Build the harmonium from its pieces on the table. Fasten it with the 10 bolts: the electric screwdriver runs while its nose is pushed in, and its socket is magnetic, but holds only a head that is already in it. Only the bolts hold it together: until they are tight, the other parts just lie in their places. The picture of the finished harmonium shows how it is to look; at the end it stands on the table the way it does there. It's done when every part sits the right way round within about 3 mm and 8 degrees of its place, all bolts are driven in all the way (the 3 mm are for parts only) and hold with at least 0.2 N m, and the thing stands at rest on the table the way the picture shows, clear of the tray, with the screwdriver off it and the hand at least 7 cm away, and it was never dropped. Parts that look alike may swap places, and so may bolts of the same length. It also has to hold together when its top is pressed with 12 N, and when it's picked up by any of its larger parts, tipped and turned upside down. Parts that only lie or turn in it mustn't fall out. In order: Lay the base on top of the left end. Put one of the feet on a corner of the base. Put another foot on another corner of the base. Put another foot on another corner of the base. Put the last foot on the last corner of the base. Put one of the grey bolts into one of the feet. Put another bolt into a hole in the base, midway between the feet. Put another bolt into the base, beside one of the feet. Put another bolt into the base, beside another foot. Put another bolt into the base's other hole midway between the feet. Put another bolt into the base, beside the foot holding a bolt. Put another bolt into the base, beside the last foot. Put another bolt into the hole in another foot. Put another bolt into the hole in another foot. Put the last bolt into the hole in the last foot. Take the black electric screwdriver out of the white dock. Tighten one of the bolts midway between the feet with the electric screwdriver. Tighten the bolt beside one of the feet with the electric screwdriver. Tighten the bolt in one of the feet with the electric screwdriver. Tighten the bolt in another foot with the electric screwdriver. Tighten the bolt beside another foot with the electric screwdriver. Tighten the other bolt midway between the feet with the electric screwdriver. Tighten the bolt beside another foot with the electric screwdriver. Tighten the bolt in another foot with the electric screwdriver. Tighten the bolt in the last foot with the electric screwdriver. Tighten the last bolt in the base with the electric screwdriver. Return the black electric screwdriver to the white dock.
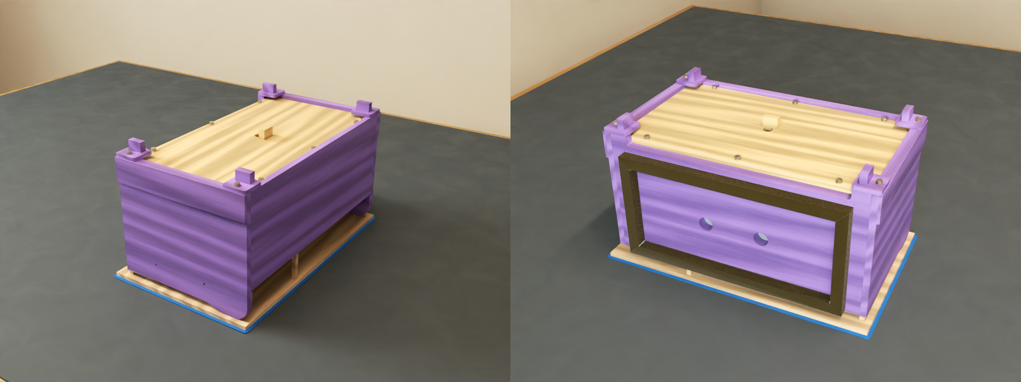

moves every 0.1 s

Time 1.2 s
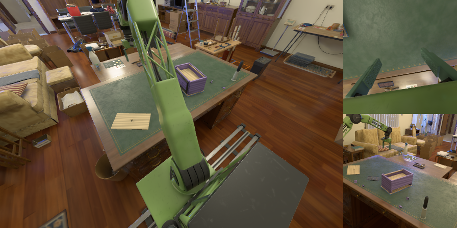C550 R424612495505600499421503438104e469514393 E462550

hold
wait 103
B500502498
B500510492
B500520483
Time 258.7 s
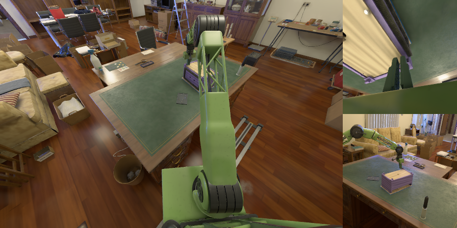C550 R545646531506599515404510473006e544543409 E495550

R500504499
hold
hold
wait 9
R500501501
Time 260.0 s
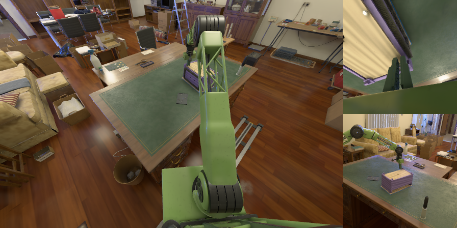C550 R545647530506599515404510473006e544544410 E495550

R500502501
R500503500
R500502500
R500502500
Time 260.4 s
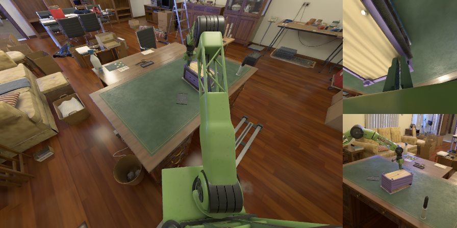C550 R545648531506599515404510473006e544544410 E495550

hold
R499501500
hold
hold
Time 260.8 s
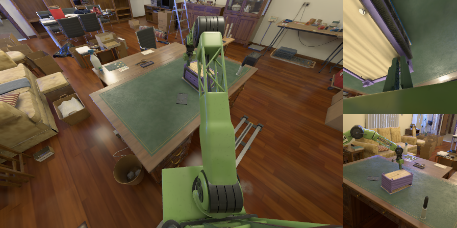C550 R545648531506599515404510473006e544544410 E495550

R499500500501500500500
R500501500503500501500
R500501500504500502500
R500500500503500501500
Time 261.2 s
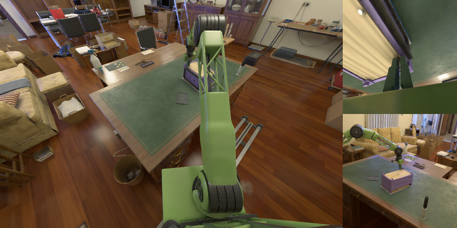C550 R545649531505598518404510474006e544543409 E495550

R500500500
hold
hold
hold
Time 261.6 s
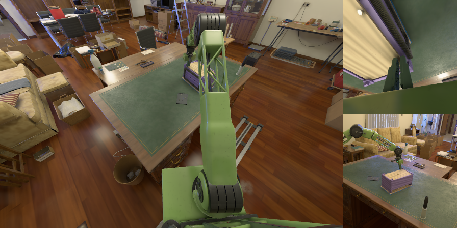C550 R545649531505598520404510474006e544542409 E495550

hold
hold
hold
hold
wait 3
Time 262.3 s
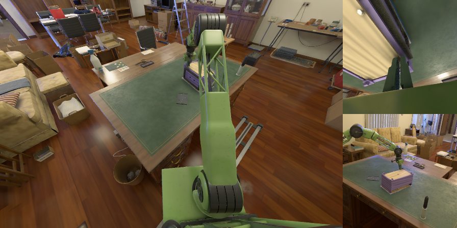C550 R545649531505598520404510474006e544542409 E495550

hold
hold
hold
hold
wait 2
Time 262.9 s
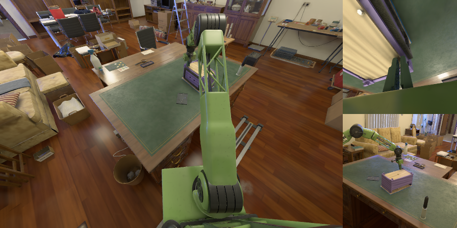C550 R545649531505598520404510474006e544542409 E495550

hold
hold
hold
hold
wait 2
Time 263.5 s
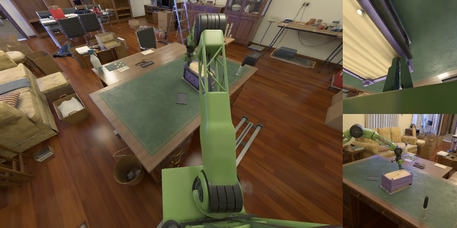C550 R545649531505598520404510474006e544542409 E495550

hold
hold
hold
hold
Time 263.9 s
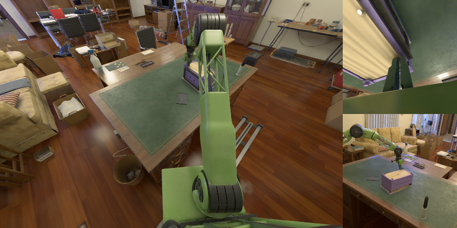C550 R545649531505598520404510474006e544542409 E495550

hold
hold
hold
hold
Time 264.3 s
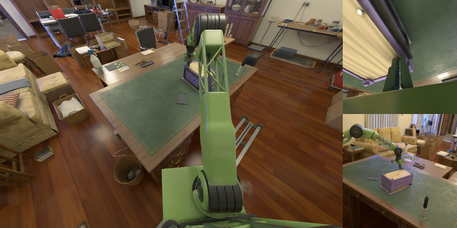C550 R545649531505598520404510474006e544542409 E495550

hold
hold
hold
hold
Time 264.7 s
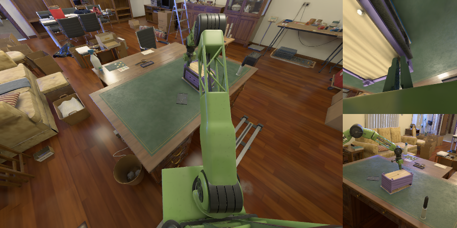C550 R545649531505598520404510474006e544542409 E495550

hold
hold
hold
hold
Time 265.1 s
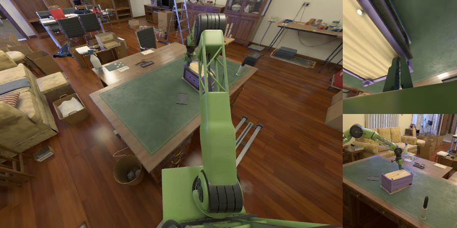C550 R545649531505598520404510474006e544542409 E495550

hold
hold
hold
R500500500500500500514
R500500500500500500505
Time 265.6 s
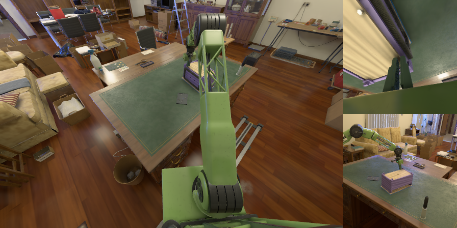C550 R545649531505598520404510474007e544542409 E495550

hold
R500497500
R500493500
R499489499
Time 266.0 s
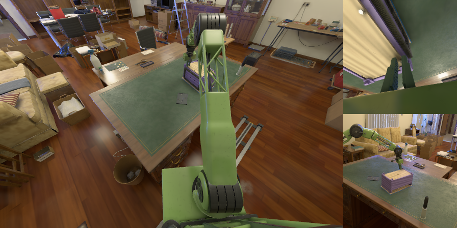C550 R545647531505598520404510474011e544541408 E495550

R498487496498499499500
R493490486493496497500
R487497474487492493500
R482505462483488490500
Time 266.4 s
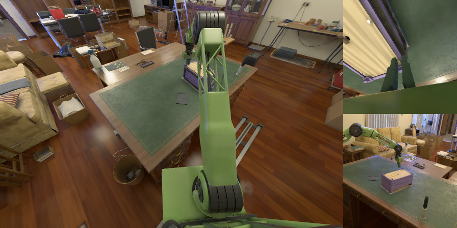C550 R542644525509599511406512467011e541540407 E495550

R481510455479486488500
R482512451477486487500
R483514451477487486500
R484514450477487485500
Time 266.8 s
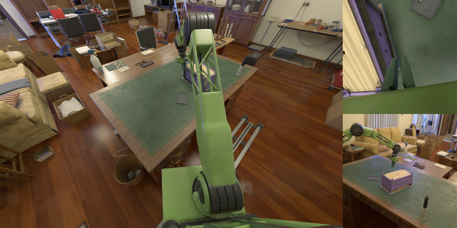C550 R534649506528595484418515445011e530541407 E495550

R484516451477486484500
R486518453477486483500
R487518455478487483500
R488521459480489484500
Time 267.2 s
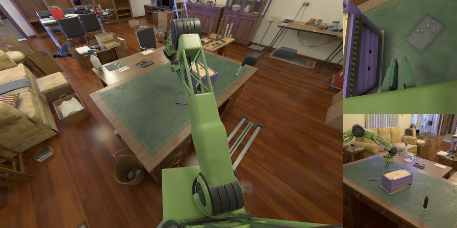C550 R527656486554577465435512425011e516547408 E495550

R489524463481490485500
R490528468484491486500
R491533473487492487500
R493533480490494490500
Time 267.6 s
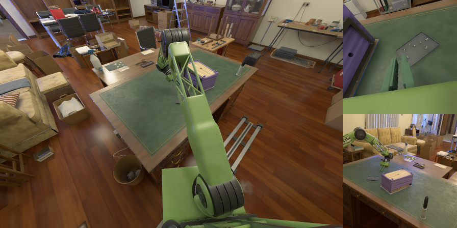C550 R522669472573555458447506415011e503558411 E495550

R496531488493496494500
R498523494
R498517498499499499500
R499511499
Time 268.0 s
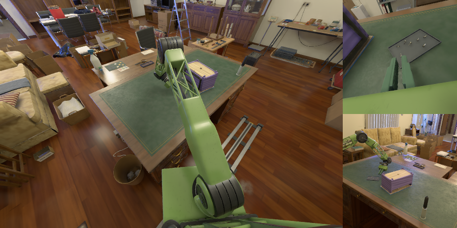C550 R521679469577548458451503413011e499566414 E495550

R499508499
R500504499
hold
hold
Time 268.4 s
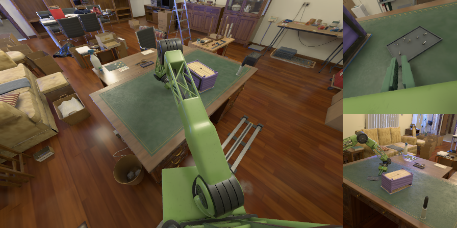C550 R521682469578547458451503413011e498568414 E495550

hold
hold
hold
hold
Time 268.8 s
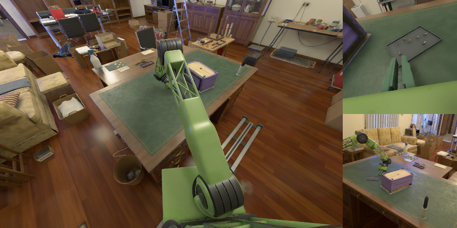C550 R521682469578547458451503413011e499568414 E495550

hold
hold
hold
hold
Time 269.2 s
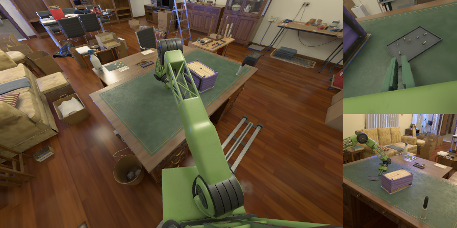C550 R521682469578547458451503413011e499568414 E495550

hold
hold
hold
hold
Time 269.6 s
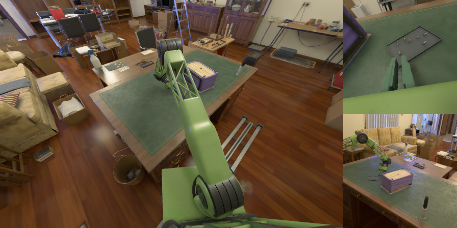C550 R521682469578547458451503413011e499568414 E495550

hold
hold
hold
hold
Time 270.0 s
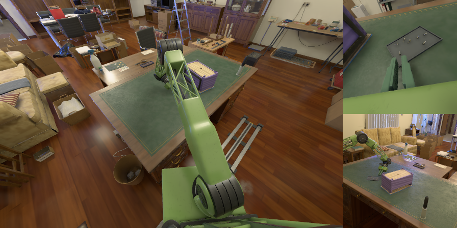C550 R521682469578547458451503413011e499568414 E495550

hold
hold
hold
hold
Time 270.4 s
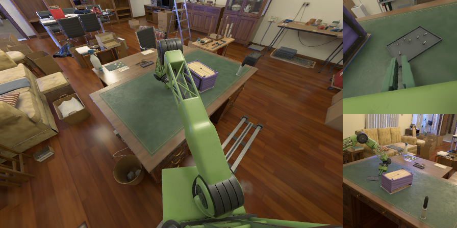C550 R521682469578547458451503413011e499568414 E495550

hold
hold
hold
hold
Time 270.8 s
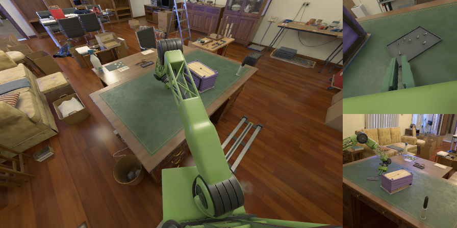C550 R521682469578547458451503413011e499568414 E495550

hold
hold
hold
hold
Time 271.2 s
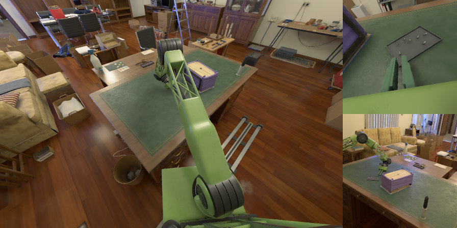C550 R521682469578547458451503413011e499568414 E495550

R504501498
R510502495500499500500
R514503493
R515504492
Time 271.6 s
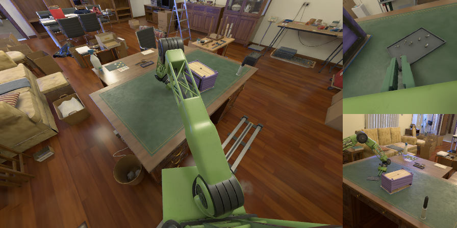C550 R524682467578547459452503412011e500566414 E495550

R514506492
R510506494
R505506497
R502505499
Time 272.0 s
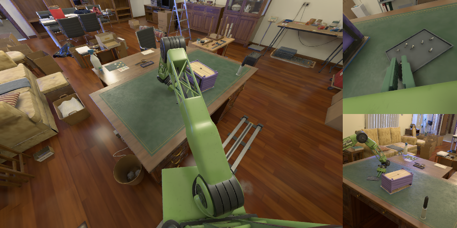C550 R529685464578547459452503412011e503565415 E495550

R501503500
hold
R500500500500500500489
hold
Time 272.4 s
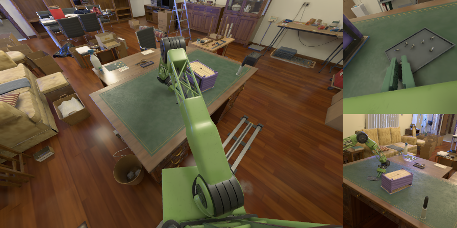C550 R529685464578547459452503412011e503566415 E495550

hold
hold
hold
hold
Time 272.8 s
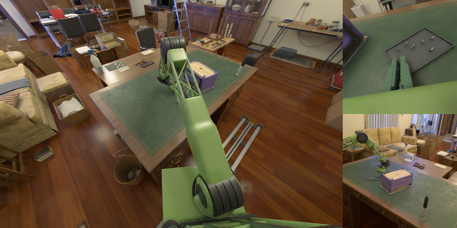C550 R529685464578547459452503412006e503566415 E495550

hold
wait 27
R500498500
R500494500
R500488500
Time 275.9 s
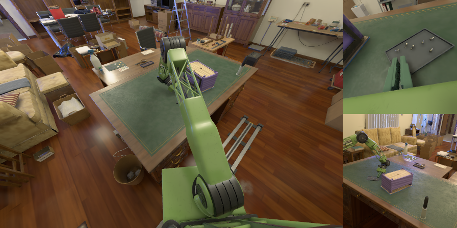C550 R529684464578547459452503412006e503565414 E495550

R500482500
R502474503501501500500
R505463508503503501500
R509458514506505502500
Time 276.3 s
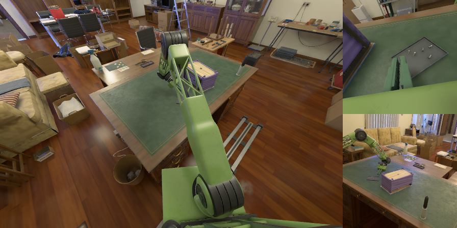C550 R530673466577549459450505413006e505558411 E495550

R511457520508507503500
R514461526510509504500
R517465531512511505500
R518470533513512505500
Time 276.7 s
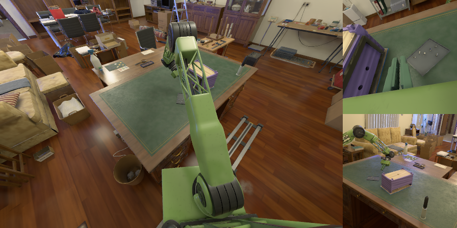C550 R536655477568560457439514422006e515549409 E495550

R518475534513512505500
R518479534514511505500
R518482534514511506500
R518484534514512506500
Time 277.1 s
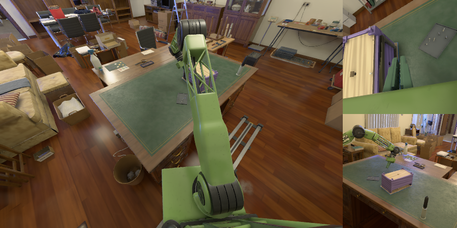C550 R544645491555573459425522438006e526547410 E495550

R519487535514512505500
R519489535514511505500
R518490534514511505500
R518491534514512505500
